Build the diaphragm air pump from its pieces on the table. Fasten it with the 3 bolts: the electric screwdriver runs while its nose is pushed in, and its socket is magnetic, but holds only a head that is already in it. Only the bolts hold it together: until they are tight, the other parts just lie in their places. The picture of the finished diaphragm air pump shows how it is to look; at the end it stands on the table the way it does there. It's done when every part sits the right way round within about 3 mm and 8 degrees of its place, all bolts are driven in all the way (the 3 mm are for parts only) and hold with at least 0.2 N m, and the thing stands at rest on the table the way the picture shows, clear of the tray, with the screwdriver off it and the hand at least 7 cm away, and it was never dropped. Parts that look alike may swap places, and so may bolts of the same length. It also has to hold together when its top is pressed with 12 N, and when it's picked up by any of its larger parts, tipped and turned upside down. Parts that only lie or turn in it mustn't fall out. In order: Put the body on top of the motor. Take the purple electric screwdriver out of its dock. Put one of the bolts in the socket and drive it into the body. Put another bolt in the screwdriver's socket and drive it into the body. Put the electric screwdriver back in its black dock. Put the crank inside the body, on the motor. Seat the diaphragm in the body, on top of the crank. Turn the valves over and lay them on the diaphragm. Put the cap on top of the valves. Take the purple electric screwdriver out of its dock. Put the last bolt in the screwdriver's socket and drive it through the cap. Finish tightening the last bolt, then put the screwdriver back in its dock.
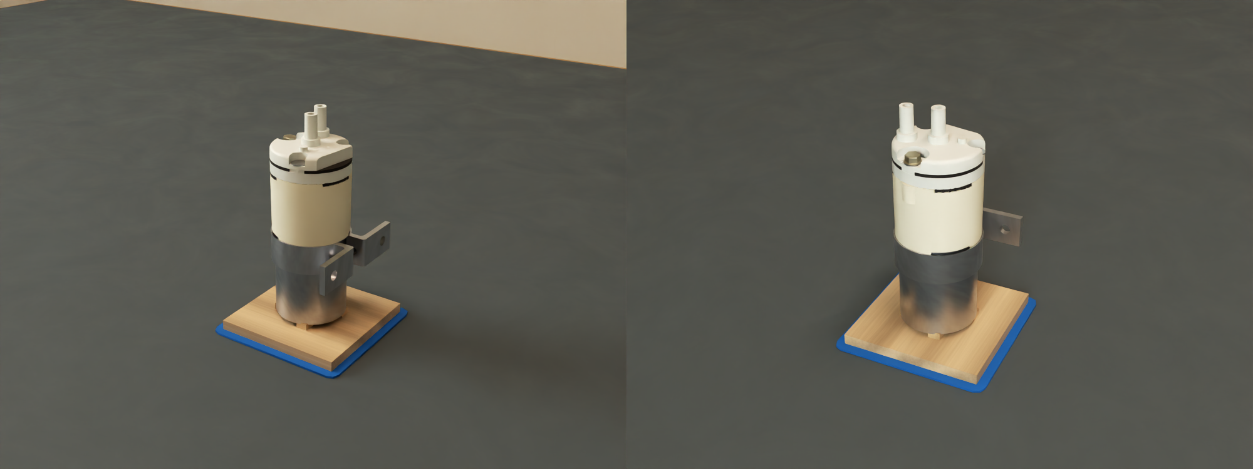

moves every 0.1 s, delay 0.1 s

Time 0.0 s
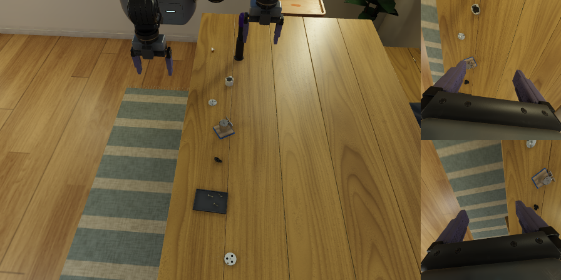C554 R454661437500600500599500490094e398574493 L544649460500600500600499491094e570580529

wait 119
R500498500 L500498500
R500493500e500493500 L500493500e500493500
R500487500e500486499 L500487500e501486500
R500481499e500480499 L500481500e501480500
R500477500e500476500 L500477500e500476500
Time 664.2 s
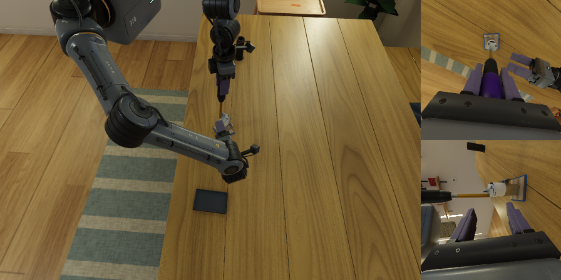C554 R510703406489531594530592473060e454624352 L510670424499600499522499403035e529591494

L500500500
L500498500
L500505500
L500507500
L500500500
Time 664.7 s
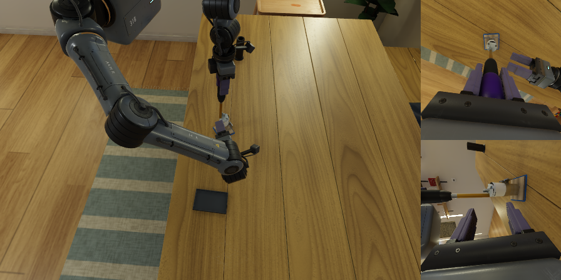C554 R510703406489531594530592473060e454624352 L510671424499600499522499403035e529592494

L500499500
L500505500
L501507500
L501500500
L500496500
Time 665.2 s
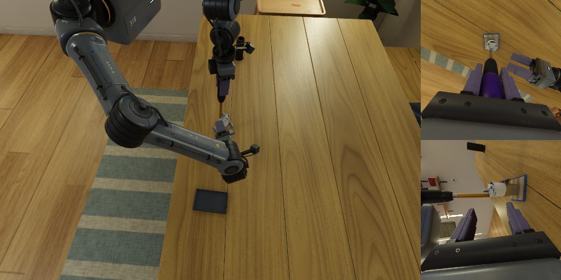C554 R510703406489531594530592473060e454624352 L510671424499600499523500403035e529592494

hold
hold
hold
hold
L500502500
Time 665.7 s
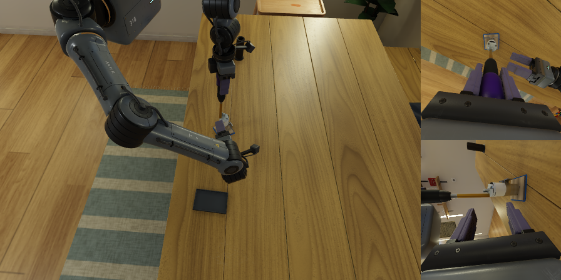C554 R510703406489531594530592473060e454624352 L510670424499600499522499402035e529591494

L500506500
L501508500
L501501500
L500498500
L500505501
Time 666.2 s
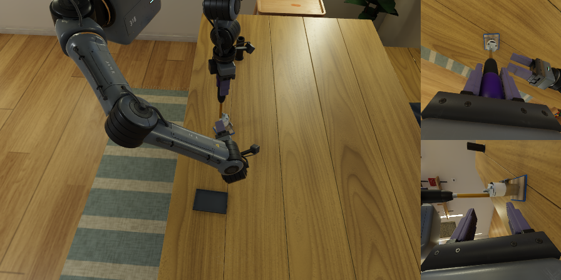C554 R510703406489531594530592473060e454624352 L510671424499600499523500403035e529592494

L500507500
L500500500
L500498500
L500505500
L501507500
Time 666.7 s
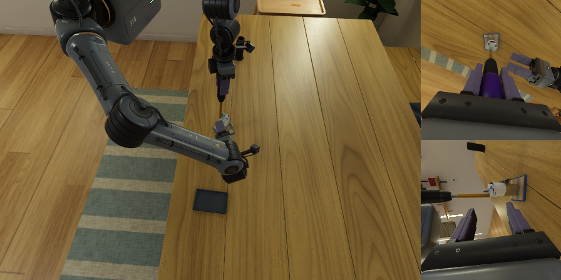C554 R510703406489531594530592473060e454624352 L510670424499600499522499403035e529592494

L501501500
L500498501
L500504501
L500507500
L500501500
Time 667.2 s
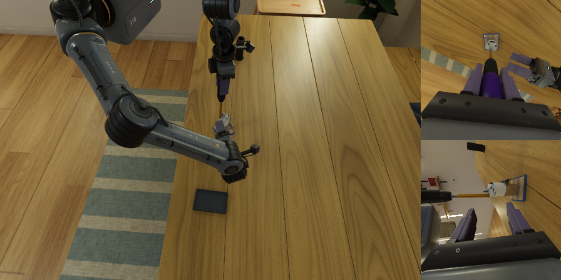C554 R510703406489531594530592473060e454624352 L510671425499600499522499403035e529592494

L500498500
L500505500
L501507500
L501500500
L500498500
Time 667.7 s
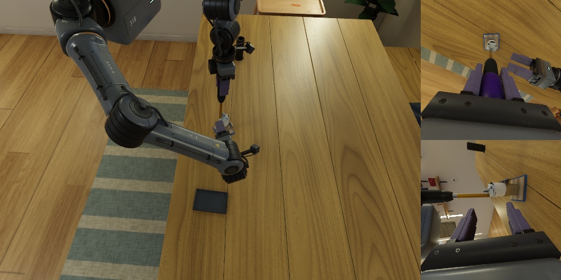C554 R510703406489531594530592473060e454624352 L510671424499600499523499403035e529592494

L500505500
L500507500
L500501500
L500498501
L500504501
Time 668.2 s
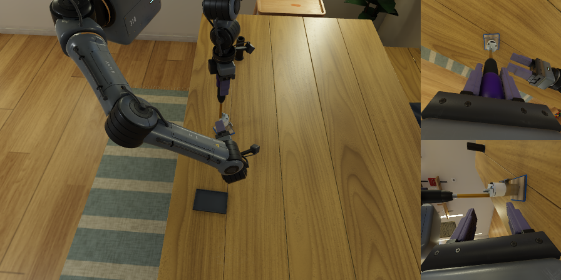C554 R510703406489531594530592473060e454624352 L510671424499600499523500403035e529592493

L501507500
L501501500
L500498500
L500505500
L500507500
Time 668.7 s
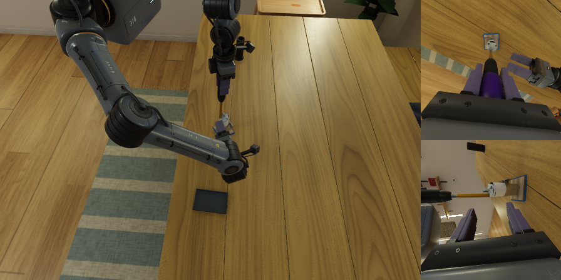C554 R510703406489531594530592473060e454624352 L510670424499600499522499403035e529592494

L500500500
L500498500
L500505500
L500507500
L500501500
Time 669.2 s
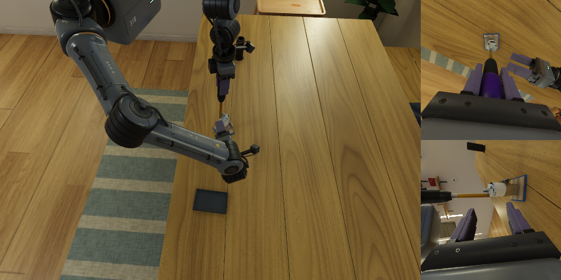C554 R510703406489531594530592473060e454624352 L510671424499600499522499403035e529592494

L500498500
L500504500
L501507500
L501501500
L500498501
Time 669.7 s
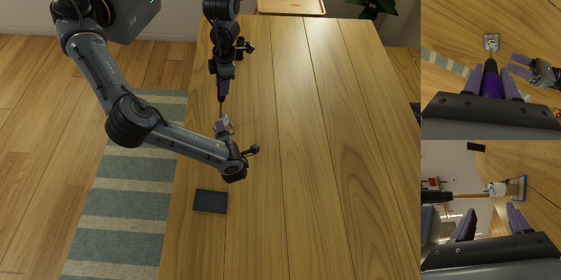C554 R510703406489531594530592473060e454624352 L510671424499600499523500403035e529592493

L500505501
L500507500
L500500500
L500498500
L500505500
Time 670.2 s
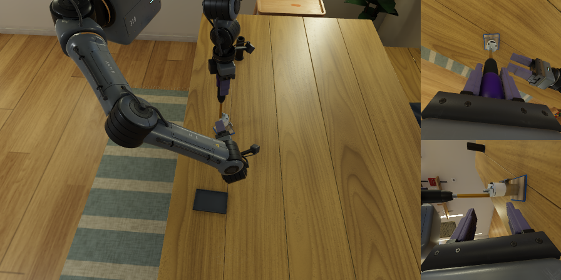C554 R510703406489531594530592473060e454624352 L510671424499600499523499403035e529592494

L500507500
L500501500
L500498500
L500505500
L500507500
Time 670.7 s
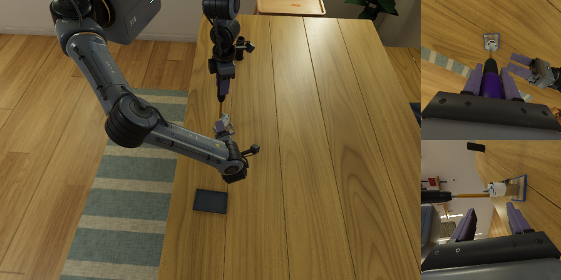C554 R510703406489531594530592473060e454624352 L510670424499600499522499403035e529592494

L500500500
L500498500
L500505500
L501507500
L500501500
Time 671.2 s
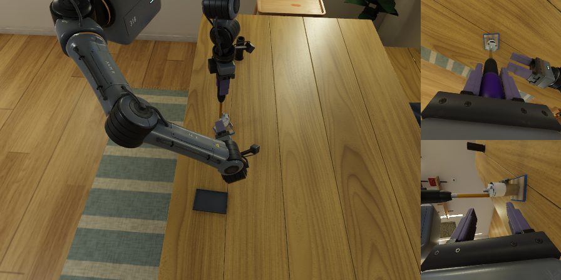C554 R510703406489531594530592473060e454624352 L510671424500600499522499403035e529592493

L500498501
L500504501
L501507500
L500501500
L500498500
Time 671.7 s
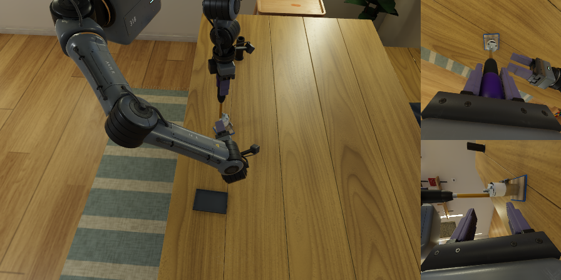C554 R510703406489531594530592473060e454624352 L510671424499600499523499403035e529592494

L500505500
L500507500
L500500500
L500498500
L500505500
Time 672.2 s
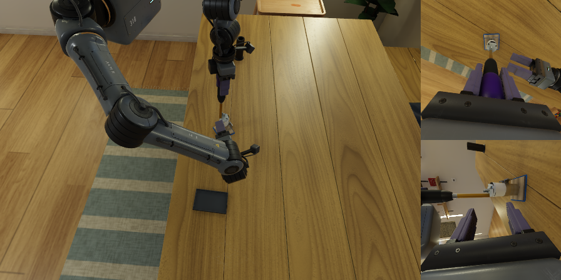C554 R510703406489531594530592473060e454624352 L510671424499600499523499403035e529592494

L500507500
L500501500
L500498500
L500504500
L500507500
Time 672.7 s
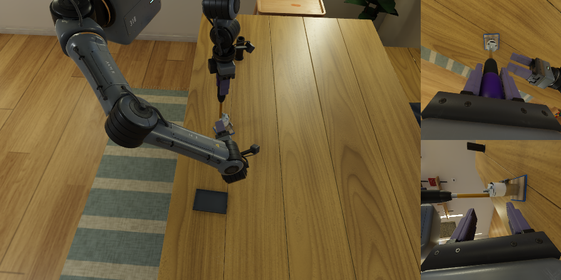C554 R510703406489531594530592473060e454624352 L510670424500600499522499403035e529592493

L500501500
L500498500
L500505500
L500507500
L500500500
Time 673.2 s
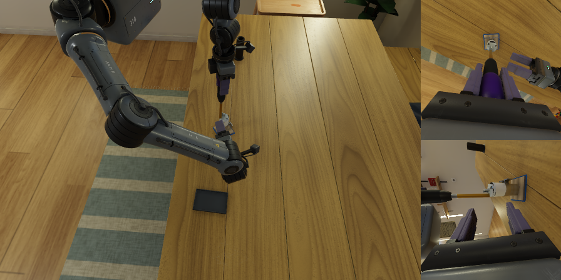C554 R510703406489531594530592473060e454624352 L510671424500600499522499403035e529592493

L500498500
L500505501
L500507500
L501501500
L500496500
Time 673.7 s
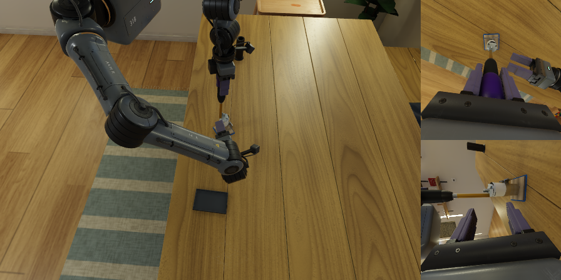C554 R510703406489531594530592473060e454624352 L510671424499600499523499403035e529592494

hold
hold
hold
hold
L500502500
